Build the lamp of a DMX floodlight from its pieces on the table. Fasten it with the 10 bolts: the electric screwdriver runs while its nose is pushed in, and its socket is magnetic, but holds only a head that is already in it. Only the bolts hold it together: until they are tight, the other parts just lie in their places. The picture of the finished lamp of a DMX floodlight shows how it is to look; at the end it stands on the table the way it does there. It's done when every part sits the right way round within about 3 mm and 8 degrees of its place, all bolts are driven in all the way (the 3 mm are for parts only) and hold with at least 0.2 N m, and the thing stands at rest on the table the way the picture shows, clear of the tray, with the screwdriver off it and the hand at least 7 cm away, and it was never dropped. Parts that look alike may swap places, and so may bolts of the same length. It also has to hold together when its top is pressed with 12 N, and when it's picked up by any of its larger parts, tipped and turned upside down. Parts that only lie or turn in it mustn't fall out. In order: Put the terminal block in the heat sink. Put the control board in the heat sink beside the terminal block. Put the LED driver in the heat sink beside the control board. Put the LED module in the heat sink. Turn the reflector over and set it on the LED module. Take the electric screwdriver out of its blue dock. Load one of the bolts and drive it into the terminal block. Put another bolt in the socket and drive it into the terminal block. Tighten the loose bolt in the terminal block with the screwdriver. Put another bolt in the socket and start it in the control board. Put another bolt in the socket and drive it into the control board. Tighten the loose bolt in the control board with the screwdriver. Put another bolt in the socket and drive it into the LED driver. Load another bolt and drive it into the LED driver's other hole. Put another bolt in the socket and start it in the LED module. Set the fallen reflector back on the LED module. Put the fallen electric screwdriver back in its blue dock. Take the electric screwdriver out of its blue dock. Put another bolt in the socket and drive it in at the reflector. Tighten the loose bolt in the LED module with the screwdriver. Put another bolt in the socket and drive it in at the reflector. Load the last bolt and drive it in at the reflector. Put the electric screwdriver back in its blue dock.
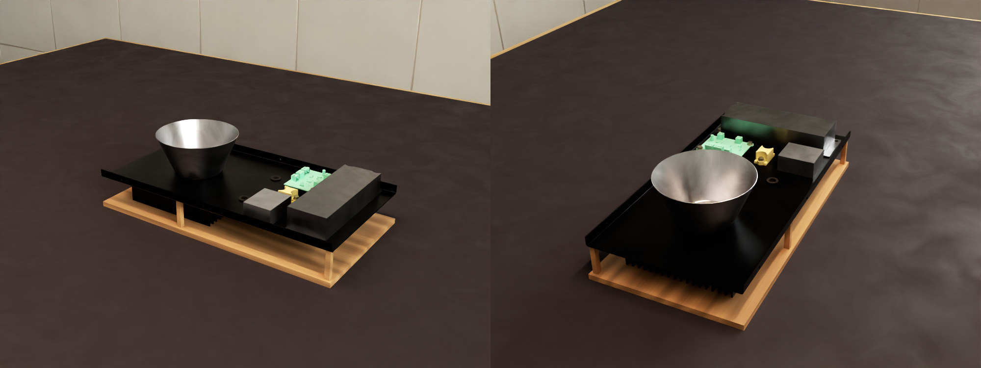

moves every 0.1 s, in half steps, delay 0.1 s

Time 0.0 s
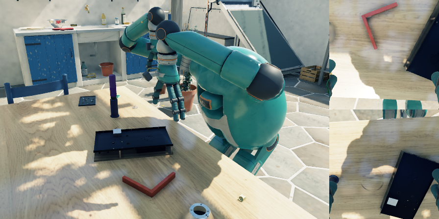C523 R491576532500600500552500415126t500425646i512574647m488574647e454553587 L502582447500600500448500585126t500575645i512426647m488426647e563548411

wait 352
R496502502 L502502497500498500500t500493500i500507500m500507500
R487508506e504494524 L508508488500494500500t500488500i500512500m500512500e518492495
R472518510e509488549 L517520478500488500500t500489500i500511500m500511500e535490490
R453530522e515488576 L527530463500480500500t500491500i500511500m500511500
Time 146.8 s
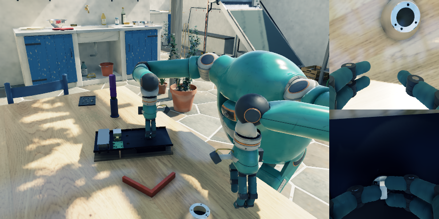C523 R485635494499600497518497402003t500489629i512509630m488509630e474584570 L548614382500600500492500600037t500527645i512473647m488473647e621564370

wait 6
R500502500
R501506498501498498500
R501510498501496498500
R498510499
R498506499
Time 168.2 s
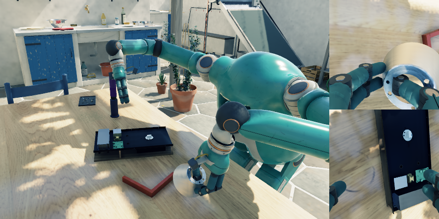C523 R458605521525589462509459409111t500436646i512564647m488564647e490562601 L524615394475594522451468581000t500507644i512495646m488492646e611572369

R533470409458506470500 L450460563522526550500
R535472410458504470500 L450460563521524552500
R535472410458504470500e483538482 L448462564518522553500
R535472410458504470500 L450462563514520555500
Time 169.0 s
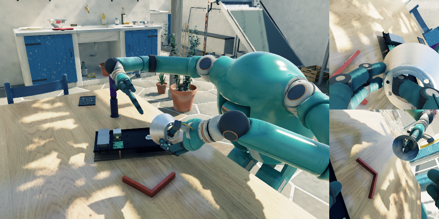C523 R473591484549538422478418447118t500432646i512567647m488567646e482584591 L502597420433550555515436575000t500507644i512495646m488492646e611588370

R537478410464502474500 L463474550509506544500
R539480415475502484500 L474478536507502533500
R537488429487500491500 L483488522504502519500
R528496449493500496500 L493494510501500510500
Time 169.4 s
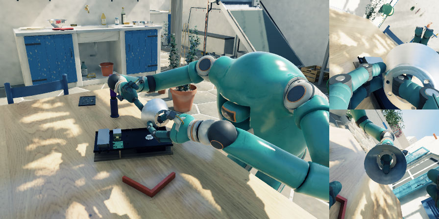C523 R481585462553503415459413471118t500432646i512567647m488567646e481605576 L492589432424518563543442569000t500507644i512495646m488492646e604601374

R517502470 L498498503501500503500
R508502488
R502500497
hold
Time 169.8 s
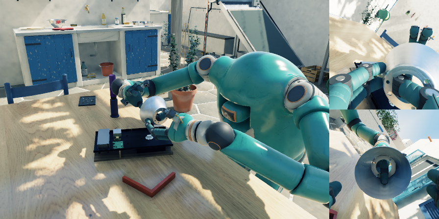C523 R486584454553500415457413474118t500432646i512567647m488567646e480608570 L491589434424515563546443568000t500507644i512495646m488492646e603603375

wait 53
Lm500502500
hold
hold
hold
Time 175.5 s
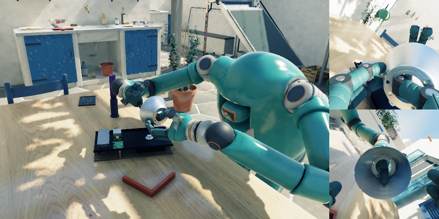C523 R486584454553500415457413474118t500432646i512567647m488567646e480608570 L491589434424515563546443568000t500507644i512495646m488492646e603603375

Lm500503499
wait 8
R504502493
R512502486499502502500 Li500504499
R517502478499504502500
R520502473
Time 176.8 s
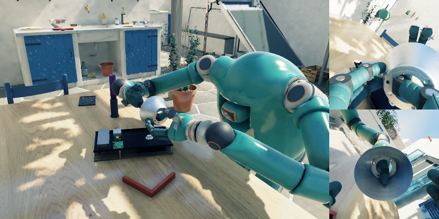C523 R486584453553500415457413474118t500432646i512567647m488567646e480608570 L491589434424515563546443568000t500507644i512495646m488493646e603603375

R517502473500502500500
R513500477
R507500486
hold
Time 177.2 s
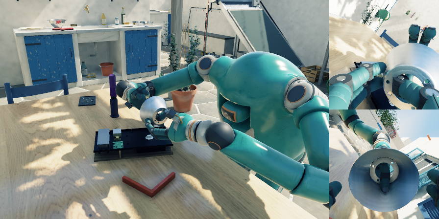C523 R491585447551500414458413475118t500432646i512567647m488567646e480609566 L491589434424515563546443568000t500507644i512495646m488493646e603603375

hold
Rt500502500i500499500m500498500
Rt500506500i500495500m500495500
Rt500505500m500495500
Ri500496500m500495500
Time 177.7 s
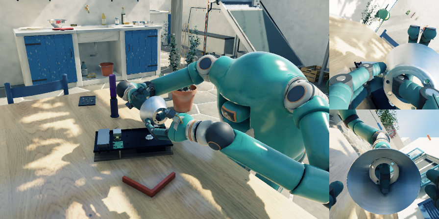C523 R491585447551500414457413475111t500436646i512564647m488564647e480609566 L491589434424515563546443568000t500507644i512495646m488493646e603603375

Rt500502500i500496500m500495500
Ri500496500m500495500
Rt500502500i500496500m500495500
Rt500503500i500496500m500495500
Rt500503500i500495500m500495500
Rt500503500i500495500m500495500
Rt500503500i500495500m500495500
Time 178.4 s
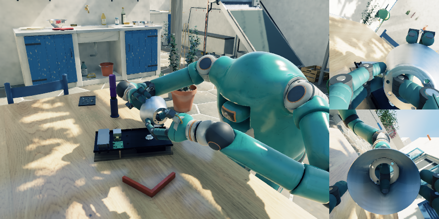C523 R491585447551500414457413475096t500441646i512555647m488554646e480609566 L491589434424515563546443568000t500507644i512495646m488493646e603603375

Rt500499500i500495500m500499500
Rt500501500i500499500m500498500
Rt500506501i500498501m500496501
hold
Rt500507500i500496500m500494500
Ri500495500m500494500
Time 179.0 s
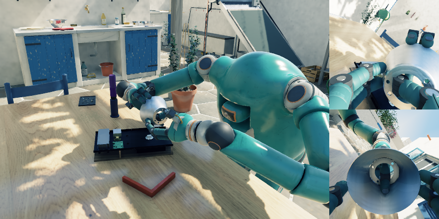C523 R491585447551500414458413475093t500442645i512552647m488552646e480609566 L491589434424515563546443568000t500507644i512495646m488493646e603603375

hold
hold
Rt500506501
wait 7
L498502499502504501500t500497499i500502499m500502499
L499504497506516502500t500499500i500501500m500501500
R500500500 L499504497511526502500t500501500i500499500m500499500
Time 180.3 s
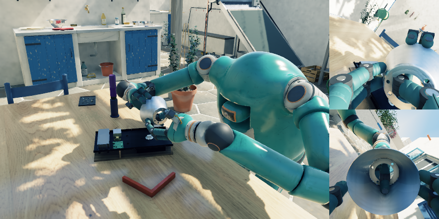C523 R491585447551500414458413475093t500442645i512552647m488552646e480609566 L491589434426514565548443567000t500507644i512495646m488493646e603604375

Ri500497500 L499504497512530503500t500502500i500497500m500497500
L501504496511532505500t500499499i500500499m500500499
L501504496511532505500t500500499i500499500m500499500
L502504494509528504500t500506499i500490499m500493500
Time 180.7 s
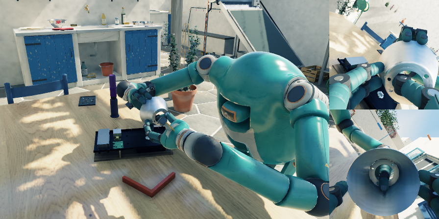C523 R491585447551500414457413475093t500442645i512552647m488551646e480609566 L491589433442506581563440549003t500511645i512492647m488491646e596613381

L506502487506516502500t500517499i500481499m500482500
Rm500496500 L511498479t500520499i500478498
Rt500508500i500495500m500495500 L519498467t500513500i500488500m500489500
Ri500495500 L523500460t500503501i500496501
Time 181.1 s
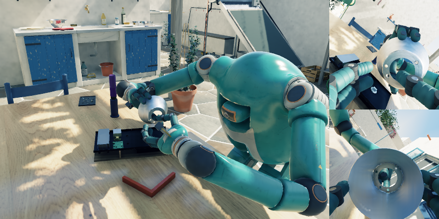C523 R491585447551500414457413475090t500444646i512551647m488550646e480609566 L493589431450502587568439540031t500525645i512477646m488478646e592615383

Ri500495500m500495500 L519498464t500498501i500501501m500499500
L513498477t500497501
Rm500495500 L507500490
Li500501500
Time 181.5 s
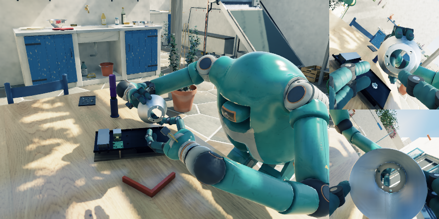C523 R491585447551500414457413475086t500446645i512550647m488549646e480609566 L497589424450502587568439541038t500528645i512473647m488474646e595615382

L500500500
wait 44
R500500500501500503500 L501500498
R499504504503500507500 L506502494497500493500
R498508513507500514500 L515506488493500486500e518470480
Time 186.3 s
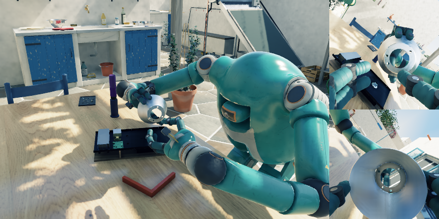C523 R491585447551500414458413475086t500446645i512550647m488549646e480609566 L497589424450502587568439541036t500527646i512474646m488474646e596615382

R496514524514500526500 L529512478486498474500
R495518533520498539500 L541518467478496464500
R495524540524494547500 L549522458475494455500
R496524543527490551500e487426527 L553522456472492451500
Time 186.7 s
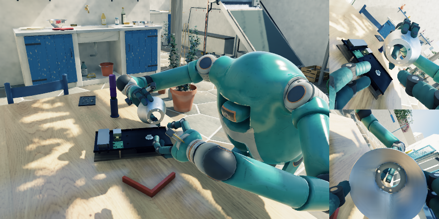C523 R490587450550514414471410469086t500446645i512550647m488549646e478601571 L502592420450516585558433546036t500527646i512474646m488474646e602606376

R495526544528488552500 L556522455471488450500
R495526544529486550500 L557522456468486450500
R495528544530482549500 L556524455467484452500
R496528543530480549500 L557526453466482454500
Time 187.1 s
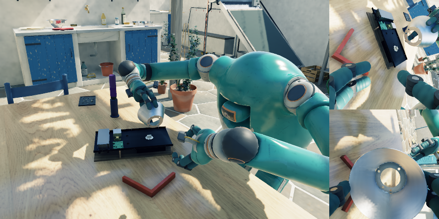C523 R489594461543551426512415449086t500446645i512550647m488549646e475587575 L515598410457553573524429566036t500527646i512474646m488474646e611589370

R494528542532478547500 L556526455466478457500
R496528543534476543500 L556522455466476457500
R496528543535474542500e493460478 L554524454465476458500
R497530541536472540500 L554524454463474462500
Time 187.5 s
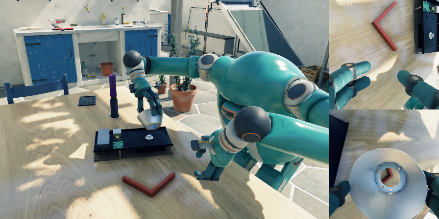C523 R488601471531579447548439437086t500446645i512550647m488549646e474578573 L527604399470581551491445583036t500527646i512474646m488474646e617576369

R497528541537470538500 L556526455461472465500
R497530541539470535500 L556526458461472468500
R497530541540470533500 L550524461462472470500
R497532541541468532500 L543522466466474475500
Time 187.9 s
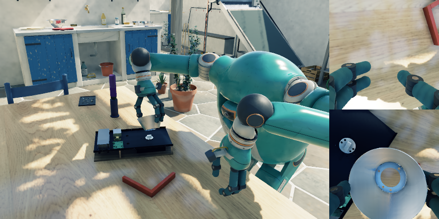C523 R486608481513596475574474439086t500446645i512550647m488549646e472572567 L540610389487597522462475589036t500527646i512474646m488474646e620568370

R497532541542466527500 L531516475475482484500
R496534538542468523500e496472459 L520510484483490489500
R498538532539472521500e497460460 L510506492
R499542523535478516500e499466461 Le500496500
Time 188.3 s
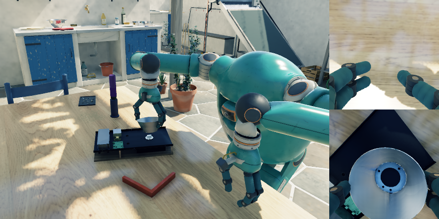C523 R485615490495600506589507456086t500446645i512550647m488549646e471569559 L547613383499600501447498585036t500527646i512474646m488474646e621567370

R501538513521486509500e501482472 L500498500500500500500
R499528504
R501522503503500499500
R500506500
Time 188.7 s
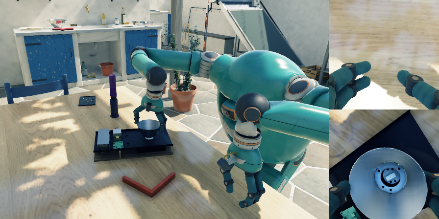C523 R484623494485597521593521469086t500446645i512550647m488549646e471564553 L548614383500600500447500585036t500527646i512474646m488474646e621566370

hold
hold
hold
hold
hold
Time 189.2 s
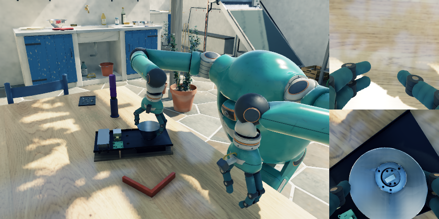C523 R484624494485596522592521468086t500446645i512550647m488549646e471565553 L548614383500600500447500585036t500527646i512474646m488474646e621566370

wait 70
R498504499
R499508497500498500500
R501510498
R500508500
hold
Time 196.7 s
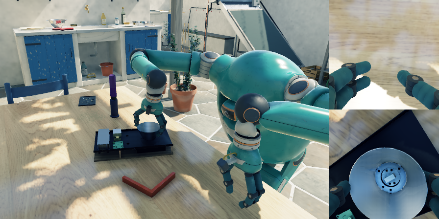C523 R484625494485596522593521469086t500446645i512550647m488549646e471566552 L548614383500600500447500585036t500527646i512474646m488474646e621566370

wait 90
Rt500503500i500498500m500497500
Rt500501500i500499500m500499500
Rt500499500i500501500m500501500
Rt500497500i500503500m500503500
Rt500496500i500504500m500504500
Rt500494500i500507500m500508500
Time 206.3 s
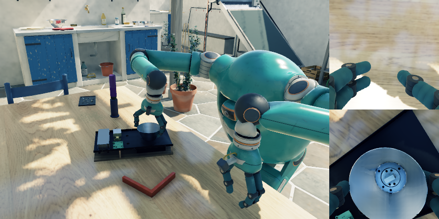C523 R484626494485596522593521469089t500444645i512551647m488550646e471566552 L548614383500600500447500585036t500527646i512474646m488474646e621566370

Rt500489500i500513500m500514500
Rt500492500
Rm500507500
hold
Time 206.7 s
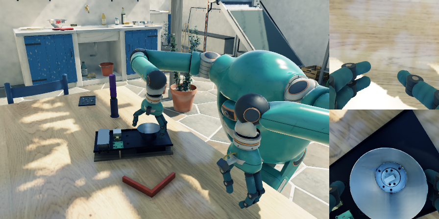C523 R484626494485596522593521469111t500434645i512563647m488563647e471566552 L548614383500600500447500585036t500527646i512474646m488474646e621566370

hold
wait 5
R500496500t500501500
R500486500
R494472501498500499500
